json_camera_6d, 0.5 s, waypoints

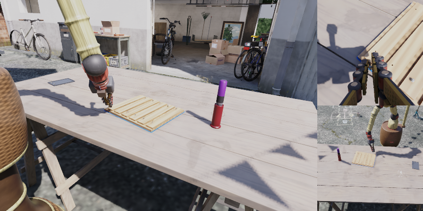R -239 -17 924, -6 45 89, 100 -4 9, 6. Base. Camera 437, 4 -91 -41
{"arm": {"position": [-0.239, -0.017, 0.924], "rotation": [-0.079, -0.890, 0.449, 0.995, -0.044, 0.088], "gripper": 0.006}, "base": [0.000, 0.000, 0.000]}

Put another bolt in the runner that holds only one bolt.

{"arm": {"position": [-0.217, -0.016, 0.933], "rotation": [-0.079, -0.890, 0.449, 0.995, -0.044, 0.087], "gripper": 0.002}, "base": [0.000, 0.000, 0.000]}
